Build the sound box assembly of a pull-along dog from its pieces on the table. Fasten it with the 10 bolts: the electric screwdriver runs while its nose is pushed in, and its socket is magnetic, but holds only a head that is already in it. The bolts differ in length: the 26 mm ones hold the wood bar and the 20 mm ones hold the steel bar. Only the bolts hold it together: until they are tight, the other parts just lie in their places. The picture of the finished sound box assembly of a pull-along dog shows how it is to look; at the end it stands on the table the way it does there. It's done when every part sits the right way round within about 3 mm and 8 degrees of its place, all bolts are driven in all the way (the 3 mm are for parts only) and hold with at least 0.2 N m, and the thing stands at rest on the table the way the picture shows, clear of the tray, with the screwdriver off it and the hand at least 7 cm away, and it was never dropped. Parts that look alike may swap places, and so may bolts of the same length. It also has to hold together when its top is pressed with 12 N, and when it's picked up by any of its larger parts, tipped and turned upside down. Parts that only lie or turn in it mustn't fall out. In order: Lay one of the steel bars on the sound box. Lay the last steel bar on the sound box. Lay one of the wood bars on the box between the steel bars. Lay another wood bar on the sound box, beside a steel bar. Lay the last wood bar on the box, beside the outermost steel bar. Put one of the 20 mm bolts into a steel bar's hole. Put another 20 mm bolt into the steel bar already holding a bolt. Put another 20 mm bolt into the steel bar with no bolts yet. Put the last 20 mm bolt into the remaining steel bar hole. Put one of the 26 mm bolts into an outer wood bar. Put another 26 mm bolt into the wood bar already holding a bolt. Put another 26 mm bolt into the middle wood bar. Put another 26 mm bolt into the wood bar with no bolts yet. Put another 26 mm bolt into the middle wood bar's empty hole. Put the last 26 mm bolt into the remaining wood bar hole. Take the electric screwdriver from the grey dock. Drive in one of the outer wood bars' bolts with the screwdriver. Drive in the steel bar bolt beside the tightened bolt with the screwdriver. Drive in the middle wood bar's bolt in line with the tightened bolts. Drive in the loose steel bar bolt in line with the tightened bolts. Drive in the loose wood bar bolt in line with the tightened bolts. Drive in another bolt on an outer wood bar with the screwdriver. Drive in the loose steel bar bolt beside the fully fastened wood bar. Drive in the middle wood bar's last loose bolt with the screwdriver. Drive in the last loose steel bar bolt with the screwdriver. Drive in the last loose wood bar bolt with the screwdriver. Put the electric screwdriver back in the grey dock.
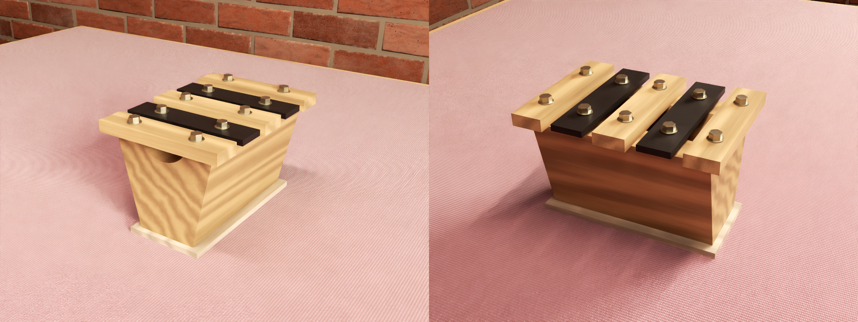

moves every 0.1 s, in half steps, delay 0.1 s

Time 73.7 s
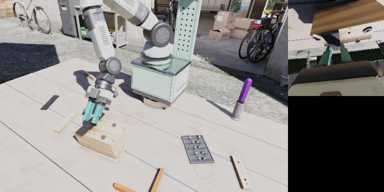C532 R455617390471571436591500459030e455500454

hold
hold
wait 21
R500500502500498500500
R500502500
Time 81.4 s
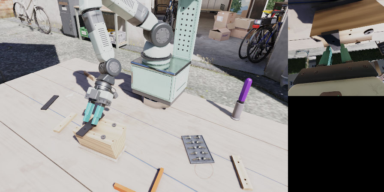C532 R455619390472570435592500460030e454502454

hold
hold
hold
hold
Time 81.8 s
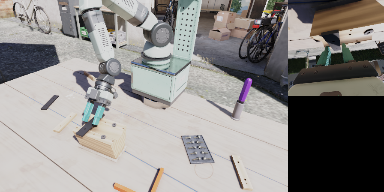C532 R455619390472570435592500460038e454502454

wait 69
R498494500
R498488502
R494478504502498498500
R486474511504498498500
R469476527508496498500
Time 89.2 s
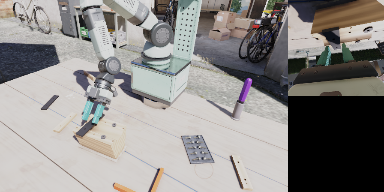C532 R454616390472571435592500461038e455499456

R456488544512496496506
R440504558516494493500
R430516565518492493500
R419520573520492493500
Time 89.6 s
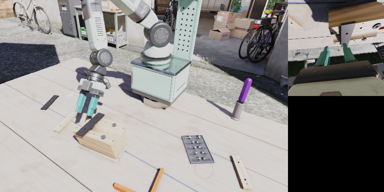C532 R446614398476576440593500464044e457494465

R421520575522492493500
R423520577522492493500
R427522573520492493500
R425526573520492495500
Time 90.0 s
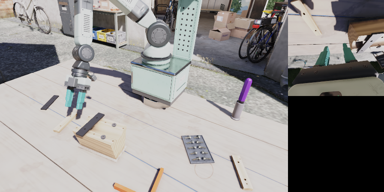C532 R430618414484586451595500469044e452496479

R423530573522492495500
R419530573522492495500
R419528571522492495500
R419530571522492495500
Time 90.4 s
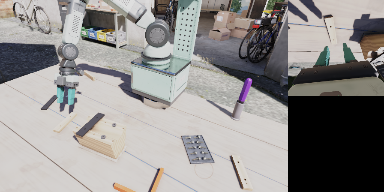C532 R415623429491593463597500475044e447502489

R421532571522492497500e476540505
R425534571520492497500
R427536573520492497500
R425538575522492497500
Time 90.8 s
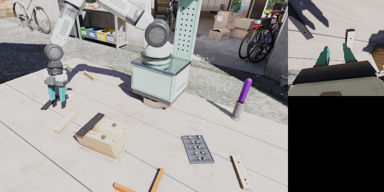C532 R399630444496597477598499481044e442511492

R425538571522492499500
R428538565520492499500
R436538560518494499500
R450536546516494501500
